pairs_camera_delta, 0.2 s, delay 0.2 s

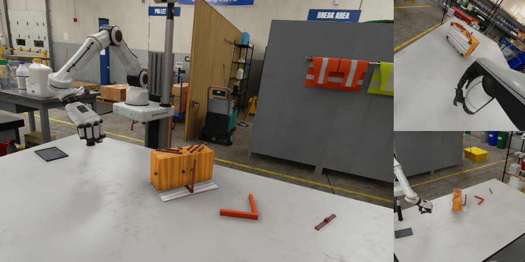R -468 54 1020, -3 92 40, 88 22 -42, 0, tips 24 56 155, 26 77 157, 9 62 101, -14 58 89, -30 56 81. Base. Camera 503, 10 -95 -30

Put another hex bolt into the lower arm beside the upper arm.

position x=+91 y=-13 z=-29 rotation rx=-5.7 ry=-8.4 rz=-0.8 thumb thumb_x=+0 thumb_y=+1 thumb_z=-1 index index_x=+0 index_y=-1 index_z=+0 middle middle_x=+0 middle_y=+0 middle_z=+0 ring ring_x=+0 ring_y=+0 ring_z=+0 little little_x=+0 little_y=+0 little_z=+0 | base forward=+0 left=+0 turn_left=+0.0
